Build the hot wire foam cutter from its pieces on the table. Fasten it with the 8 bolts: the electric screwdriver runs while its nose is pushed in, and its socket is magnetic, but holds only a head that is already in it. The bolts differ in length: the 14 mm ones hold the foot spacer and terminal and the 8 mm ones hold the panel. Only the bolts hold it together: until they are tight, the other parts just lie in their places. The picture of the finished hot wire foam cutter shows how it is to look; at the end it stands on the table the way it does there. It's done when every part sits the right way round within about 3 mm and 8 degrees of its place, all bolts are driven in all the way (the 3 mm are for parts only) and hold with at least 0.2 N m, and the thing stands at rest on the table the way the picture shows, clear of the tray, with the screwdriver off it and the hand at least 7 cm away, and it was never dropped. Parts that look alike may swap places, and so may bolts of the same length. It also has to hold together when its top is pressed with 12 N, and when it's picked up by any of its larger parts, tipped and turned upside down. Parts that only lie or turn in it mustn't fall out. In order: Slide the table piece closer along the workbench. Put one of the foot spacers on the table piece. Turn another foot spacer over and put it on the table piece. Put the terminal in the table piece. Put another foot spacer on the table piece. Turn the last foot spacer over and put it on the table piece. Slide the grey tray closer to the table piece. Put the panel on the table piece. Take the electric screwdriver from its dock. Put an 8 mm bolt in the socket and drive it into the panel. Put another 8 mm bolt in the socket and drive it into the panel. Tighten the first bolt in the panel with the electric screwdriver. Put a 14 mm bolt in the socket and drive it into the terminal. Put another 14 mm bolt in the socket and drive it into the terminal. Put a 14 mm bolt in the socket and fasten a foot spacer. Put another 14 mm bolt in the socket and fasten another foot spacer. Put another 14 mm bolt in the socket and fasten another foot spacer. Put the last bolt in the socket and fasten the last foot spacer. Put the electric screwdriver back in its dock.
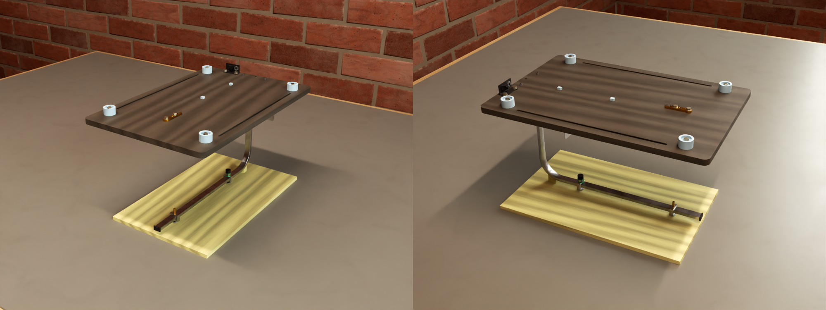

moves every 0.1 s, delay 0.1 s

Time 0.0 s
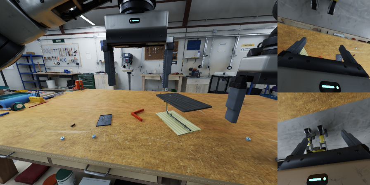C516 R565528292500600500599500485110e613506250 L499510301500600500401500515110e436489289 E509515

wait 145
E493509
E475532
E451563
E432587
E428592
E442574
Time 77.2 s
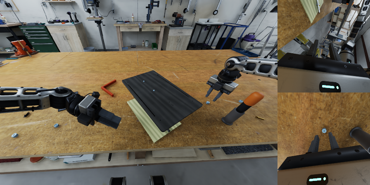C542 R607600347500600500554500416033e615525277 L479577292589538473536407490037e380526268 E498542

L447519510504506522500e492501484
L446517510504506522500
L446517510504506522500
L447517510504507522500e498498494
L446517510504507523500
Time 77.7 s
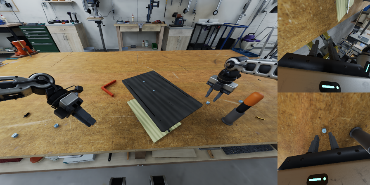C542 R607599347500600500554500416033e615525277 L451585297564570469567429478032e376524259 E498542

L445515510505506523500
L445514510505506522500
L446514510504506522500
L445514511504506522500e499503500
L445513512504507522500
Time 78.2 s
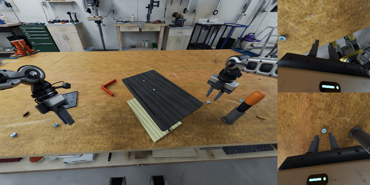C542 R607598347500600500554500416033e615525277 L423592302528591471586462466032e375522257 E498542

L445513511504507522500
R500501500 L448512511504506521500
L457509509504505517500
L469507506503504513500e500506499
Re499501500 L483504504502502508500
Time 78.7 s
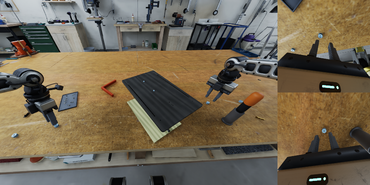C542 R607599347500600500554500416033e615525277 L397599307493597476589495455032e375524257 E498542

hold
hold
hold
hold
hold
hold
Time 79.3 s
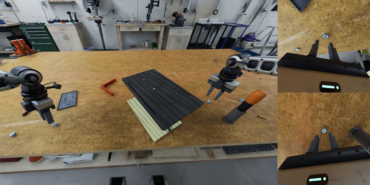C542 R607597347500600500554500416033e614523277 L394597308488597477589500454032e375523256 E498542

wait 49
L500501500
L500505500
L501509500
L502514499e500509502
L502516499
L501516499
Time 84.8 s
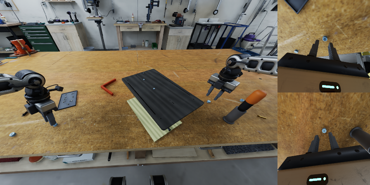C542 R607597347500600500554500416033e614523277 L395601308488597477589500454032e375525257 E498542

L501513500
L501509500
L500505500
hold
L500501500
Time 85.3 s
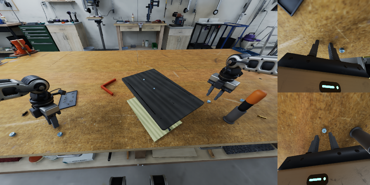C542 R607597347500600500554500416033e614523277 L395606308488597477589500454032e375527258 E498542

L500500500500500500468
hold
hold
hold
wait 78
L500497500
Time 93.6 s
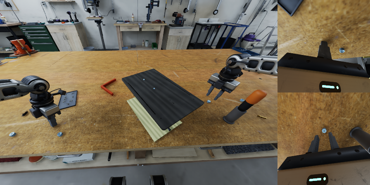C542 R607597347500600500554500416033e614523277 L395606308488597477589500454000e375527258 E498542

L501493500
L504488497500500500532
L510484492
L518483485
L527487477
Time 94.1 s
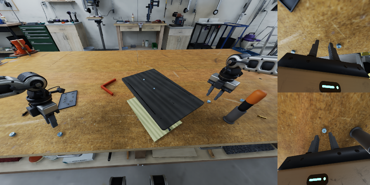C542 R607597347500600500554500416033e614523277 L398601305488597477589500454032e375526257 E498542

L529491475
L523494479
L514496487
L506499495
L502500499
